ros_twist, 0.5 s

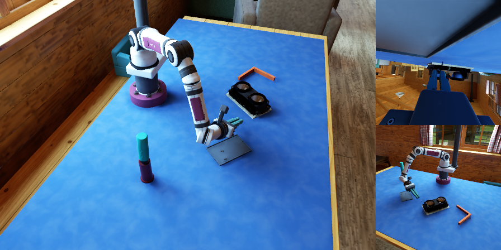R 432 -73 38, 36 85 -38, -92 38 -1, 6. Camera 486 -901 814, -22 67 -71, 95 31 0

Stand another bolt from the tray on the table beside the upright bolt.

twist: {linear: {x: -0.001, y: 0.006, z: -0.034}, angular: {x: 0.05, y: -0.01, z: -0.01}}
gripper: {position: 0.000}
